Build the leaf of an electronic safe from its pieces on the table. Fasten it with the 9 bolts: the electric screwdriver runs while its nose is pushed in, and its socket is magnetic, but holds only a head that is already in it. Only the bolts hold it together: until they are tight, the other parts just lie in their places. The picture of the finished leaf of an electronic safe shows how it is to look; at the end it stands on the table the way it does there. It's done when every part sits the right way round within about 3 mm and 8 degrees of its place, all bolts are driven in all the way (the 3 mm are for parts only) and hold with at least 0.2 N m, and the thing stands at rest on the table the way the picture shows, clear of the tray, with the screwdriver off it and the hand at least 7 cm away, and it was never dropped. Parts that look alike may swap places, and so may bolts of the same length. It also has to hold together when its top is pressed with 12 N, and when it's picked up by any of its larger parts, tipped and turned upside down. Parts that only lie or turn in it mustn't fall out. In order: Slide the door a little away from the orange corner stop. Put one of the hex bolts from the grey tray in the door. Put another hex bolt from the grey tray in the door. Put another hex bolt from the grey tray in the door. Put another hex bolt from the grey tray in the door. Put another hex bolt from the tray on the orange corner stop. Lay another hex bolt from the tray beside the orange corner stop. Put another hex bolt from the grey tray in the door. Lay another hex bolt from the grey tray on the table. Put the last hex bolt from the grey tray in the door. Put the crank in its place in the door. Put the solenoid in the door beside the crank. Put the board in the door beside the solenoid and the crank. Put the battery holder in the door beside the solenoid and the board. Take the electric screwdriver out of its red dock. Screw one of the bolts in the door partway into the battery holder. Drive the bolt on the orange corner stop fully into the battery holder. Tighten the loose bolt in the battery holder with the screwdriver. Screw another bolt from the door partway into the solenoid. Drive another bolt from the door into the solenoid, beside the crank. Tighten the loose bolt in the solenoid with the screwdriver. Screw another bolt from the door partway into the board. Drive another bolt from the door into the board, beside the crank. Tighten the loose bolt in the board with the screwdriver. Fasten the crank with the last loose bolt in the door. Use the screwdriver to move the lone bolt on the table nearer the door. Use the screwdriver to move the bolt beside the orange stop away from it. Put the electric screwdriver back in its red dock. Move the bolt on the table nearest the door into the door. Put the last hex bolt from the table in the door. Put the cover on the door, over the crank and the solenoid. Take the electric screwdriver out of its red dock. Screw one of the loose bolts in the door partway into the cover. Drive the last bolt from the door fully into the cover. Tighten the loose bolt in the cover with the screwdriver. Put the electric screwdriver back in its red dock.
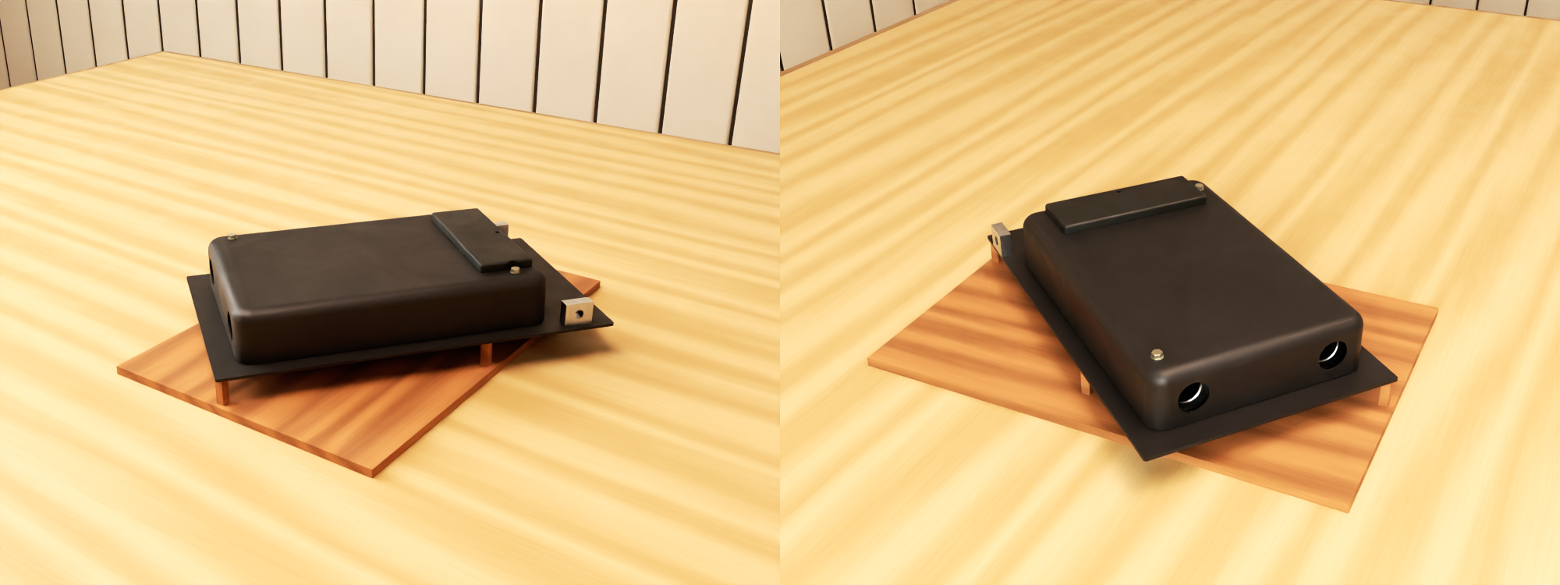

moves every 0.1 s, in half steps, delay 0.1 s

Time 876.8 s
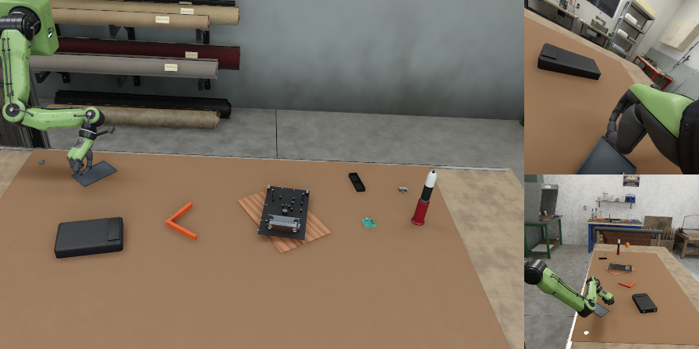C537 R343785613504598481455485412000t518539606i519551608m507545563r490544556e278743651

R499472425489536491500
R493470431489538491500
R486468433489538491500
R483468436489538491500
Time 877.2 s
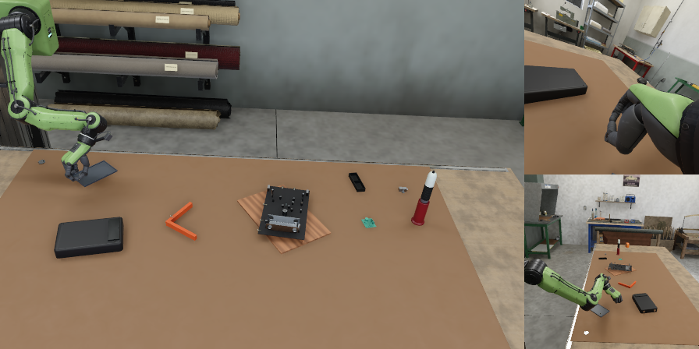C537 R343780597504596474432483428000t518539606i519551608m507545563r490544556e286738648

R479468438489538491500
R476468438489536491500
R474466442492536490500
R469468449492538490500
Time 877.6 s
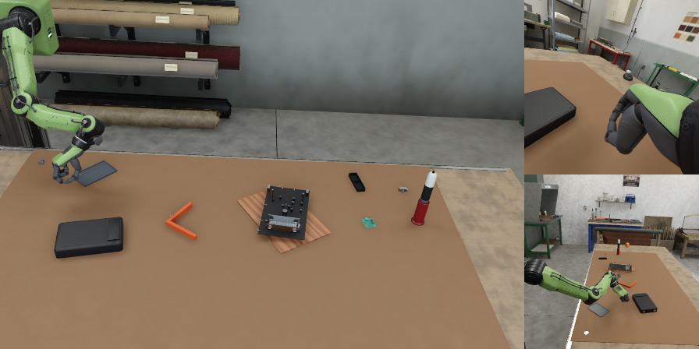C537 R338773584503594466415484450000t518539606i519551608m507545563r490544556e291732645

R467470456494538491500
R463476461494538491500
R459476464494538491500i502493495
R454476467493538493500
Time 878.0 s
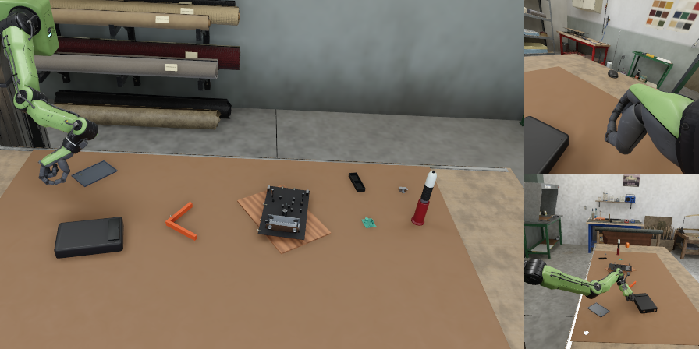C537 R331767574499593462404489476000t518539606i519551608m507545563r490544556e297725643

R452472471494538494500
R452474475497540493500
R450480481497540493500
R459486490498532496500
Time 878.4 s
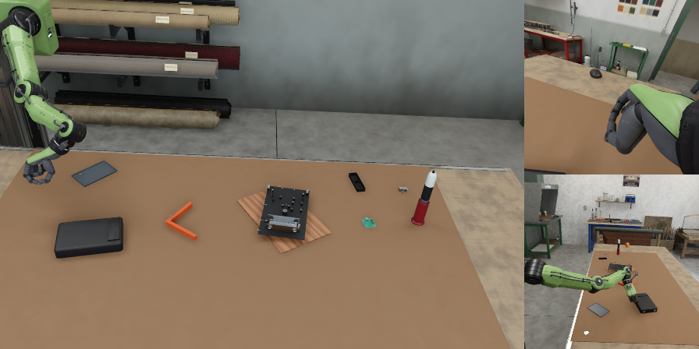C537 R319762568492591460400494507000t518539606i520551608m507545563r490544556e300716640

R479494496499516497500
Rt500505498
hold
R499498502499500502500
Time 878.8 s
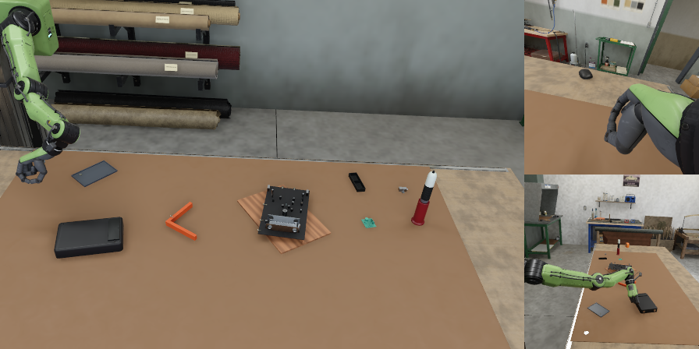C537 R316761567490592461401496515000t518539606i520551608m507545563r490544556e301714639

hold
hold
R500500500
B501500500
B505500500
